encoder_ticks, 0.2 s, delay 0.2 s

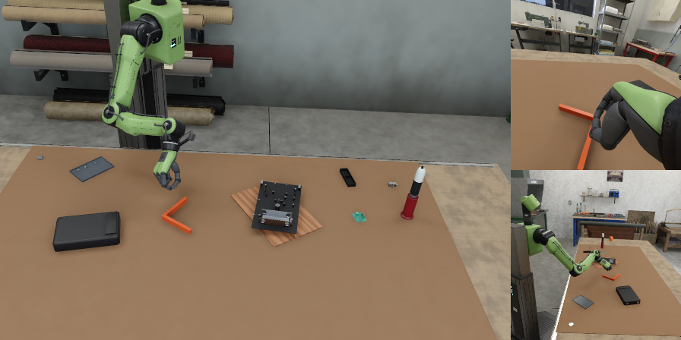R joints 9 42 96 -86 102, 504 -520 857, 40 -8 -91, -7 -100 6, 0, tips 18 39 106, 19 51 108, 7 45 63, -11 43 56. Torso joints 680. Base. Camera 1384 -1539 1953, -38 70 -60, 86 50 4
2150,2530,3138,1066,3207,0,18,39,106,19,51,108,7,45,63,-11,43,56,680,0,0,2048

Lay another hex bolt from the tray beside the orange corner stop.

2151,2531,3144,1059,3207,0,19,46,102,20,46,106,7,45,63,-11,43,56,632,0,0,2048
